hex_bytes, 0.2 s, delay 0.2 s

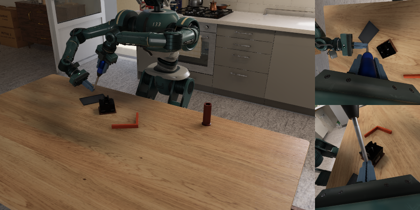R -366 685 1571, 76 55 -35, -46 7 -89, 2. L -295 549 1526, -39 88 27, 72 47 -51, 34. Base. Camera 1551, 0 45 89, 100 0 0

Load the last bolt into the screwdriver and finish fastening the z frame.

800800800800800800EB77FF7FC806800800800FFF800800800
